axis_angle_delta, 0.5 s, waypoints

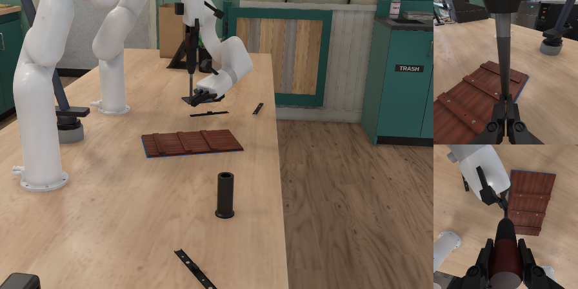R 405 119 329, -1 1 -100, 41 -91 -1, 34. L 418 140 117, -59 -73 -35, -77 64 -1, 2. Camera 629 -1479 593, -8 93 -37, 100 9 2

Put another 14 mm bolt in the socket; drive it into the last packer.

right position: -0.1 0.0 0.1; rotation: -0.71 0.69 0.14 0.1; gripper: 0.0
left position: 0.0 0.0 -0.1; rotation: 0.42 -0.90 -0.09 0.3; gripper: 1.4
